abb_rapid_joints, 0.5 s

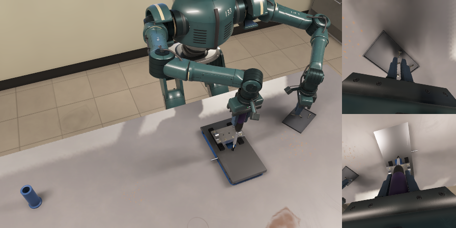R joints 102 18 -97 74 -75 92 -125, 518 -70 224, -7 0 -100, 1 -100 0, 34. L joints 63 62 -79 103 -105 80 -81, 431 314 35, 0 -1 -100, -85 53 0, 11. Torso joints 353. Base. Camera 1119 -560 1091, -62 23 -75, 35 94 0
T_ROB_R: MoveAbsJ [101.6,17.8,-96.7,73.6,-75.3,92.4,-125.1], vmax, fine, tool0;
T_ROB_R: g_MoveTo 34.5;
T_ROB_L: MoveAbsJ [63.4,62.3,-79.1,102.9,-104.6,80.3,-80.9], vmax, fine, tool0;
T_ROB_L: g_MoveTo 10.5;
Set_torso [353.0];
Set_base [0.0,0.0,0.0];

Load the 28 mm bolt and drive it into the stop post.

T_ROB_R: MoveAbsJ [101.2,17.5,-96.9,73.3,-75.5,92.2,-125.3], vmax, fine, tool0;
T_ROB_R: g_MoveTo 0.0;
T_ROB_L: MoveAbsJ [63.4,62.3,-79.1,102.9,-104.6,80.3,-81.0], vmax, fine, tool0;
Set_base [0.0,-0.1,0.0];
